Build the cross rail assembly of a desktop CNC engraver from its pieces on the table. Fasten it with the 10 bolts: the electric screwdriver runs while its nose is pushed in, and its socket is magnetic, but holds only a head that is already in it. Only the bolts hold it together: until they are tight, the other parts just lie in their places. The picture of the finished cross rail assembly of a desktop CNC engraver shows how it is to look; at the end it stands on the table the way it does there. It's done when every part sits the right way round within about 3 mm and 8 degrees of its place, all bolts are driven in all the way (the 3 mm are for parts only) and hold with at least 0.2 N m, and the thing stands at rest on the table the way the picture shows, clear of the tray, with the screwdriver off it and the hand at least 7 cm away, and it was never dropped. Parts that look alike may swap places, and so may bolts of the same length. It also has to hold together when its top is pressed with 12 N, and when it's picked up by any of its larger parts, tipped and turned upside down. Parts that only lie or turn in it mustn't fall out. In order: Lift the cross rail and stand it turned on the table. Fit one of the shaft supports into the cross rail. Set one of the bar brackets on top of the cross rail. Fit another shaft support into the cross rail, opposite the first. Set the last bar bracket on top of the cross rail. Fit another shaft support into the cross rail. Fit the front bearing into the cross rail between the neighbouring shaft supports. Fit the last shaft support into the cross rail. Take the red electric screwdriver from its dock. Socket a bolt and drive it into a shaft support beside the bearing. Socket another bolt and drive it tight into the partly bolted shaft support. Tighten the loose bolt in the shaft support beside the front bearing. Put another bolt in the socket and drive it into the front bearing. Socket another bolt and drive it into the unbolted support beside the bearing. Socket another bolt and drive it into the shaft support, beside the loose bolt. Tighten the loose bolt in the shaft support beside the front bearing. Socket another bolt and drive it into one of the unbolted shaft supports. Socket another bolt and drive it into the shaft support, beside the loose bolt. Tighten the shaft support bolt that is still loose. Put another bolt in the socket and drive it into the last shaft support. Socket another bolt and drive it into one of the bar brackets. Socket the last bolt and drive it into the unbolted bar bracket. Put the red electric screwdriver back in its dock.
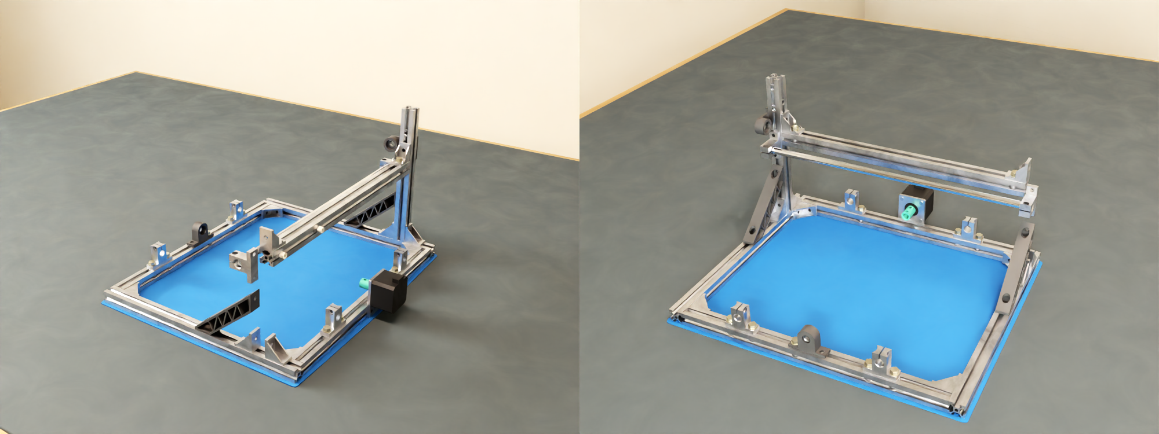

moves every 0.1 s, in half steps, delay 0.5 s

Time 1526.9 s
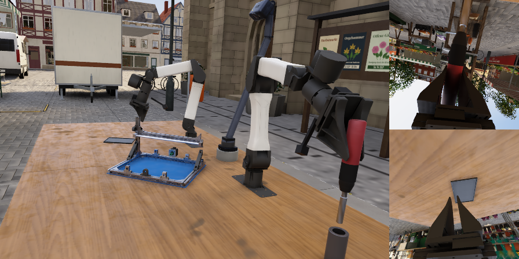C512 R433576633463593498499498400013 L581540384519541411598502522031

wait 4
L506444480
L507446482
L505452485476500495500
L505460485
L505476487476500495500
L503488485476502495500
L505504483478502494500
L509516482
L510516480479500496500
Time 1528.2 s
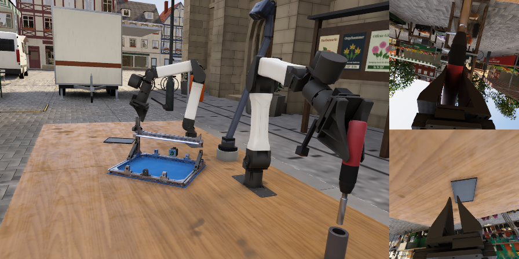C512 R433575633462593498499498400013 L581541384519540411598502522031

L510512478479500496500
L507502476
L506494478
L506486478
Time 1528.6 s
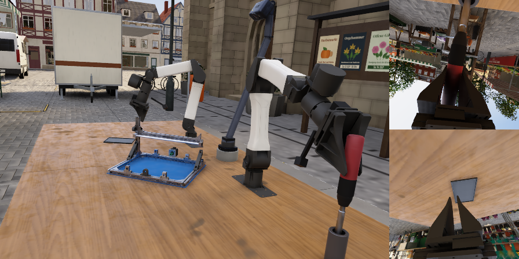C512 R433575633462593498499498400013 L581550384519542411598502521031

L506478478
L505472476
L505466476
L506462478
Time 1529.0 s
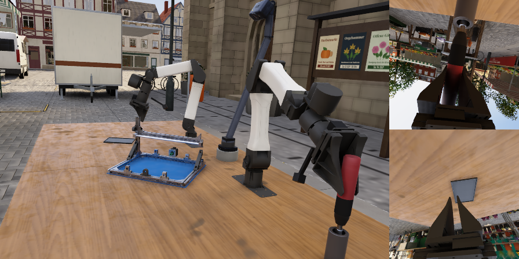C512 R433575633462593498499498400013 L582560384519541411598502521031

L508460480481500496500
L505468485485500497500
L504478489491500496500
L501490496495500497500
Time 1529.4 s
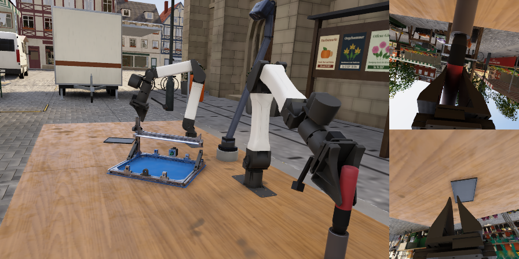C512 R433575633462593498499498400013 L581564384519541411598502521031

L502502502500500498500
L502504502502498500500
L500504502
hold
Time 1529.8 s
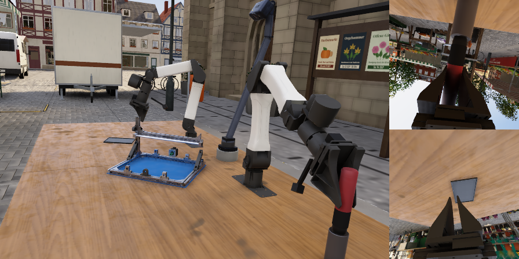C512 R433575633462593498499498400013 L581565384518541411598502521031

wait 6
L502504502502500498527
L502502502502500500500
L500502502500500500500
hold
hold
L500502500
hold
hold
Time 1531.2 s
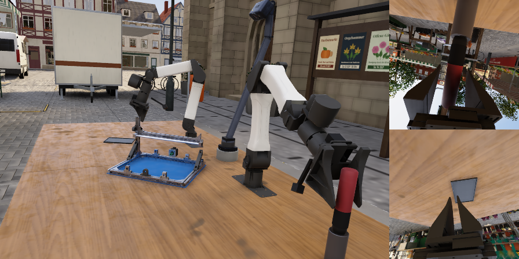C512 R433575633462593498499498400013 L581565384518541411598502521058

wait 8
L501502506
L501502516502500500500
L494498532
L488488551
L486480562
L487476566
L489482555
L492492542504500501500
L497500527
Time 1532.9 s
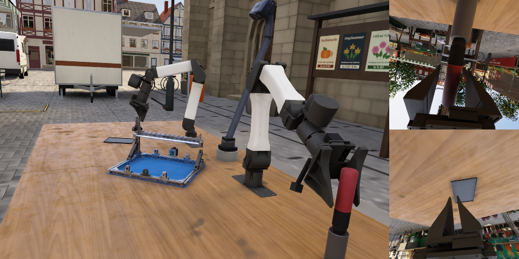C512 R433575633462593498499498400013 L580565387518542411598502521058

hold
hold
hold
hold
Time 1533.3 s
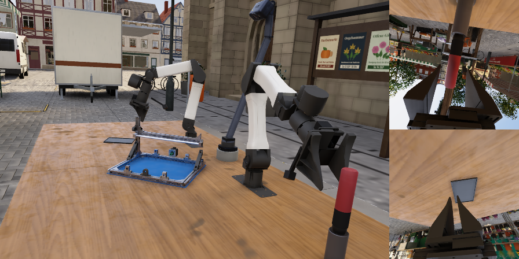C512 R433575633462593498499498400013 L579560396518541411598502521058

hold
hold
hold
hold
